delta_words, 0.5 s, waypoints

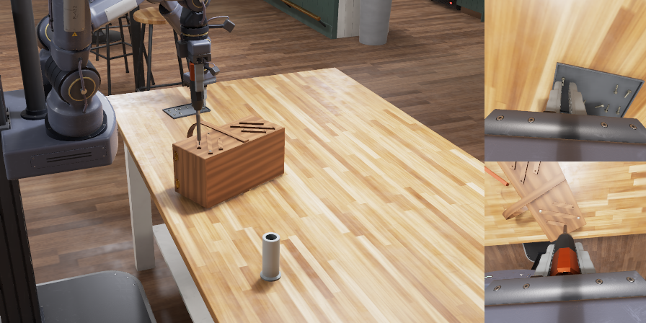R -119 580 1648, 0 100 0, 34 0 -94, 32. L -156 890 2317, 0 100 1, -80 1 -60, 11. Base. Camera 1673, 0 44 90, 100 1 0

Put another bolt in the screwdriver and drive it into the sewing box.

R away 1 close 31 L down 7 B500500500
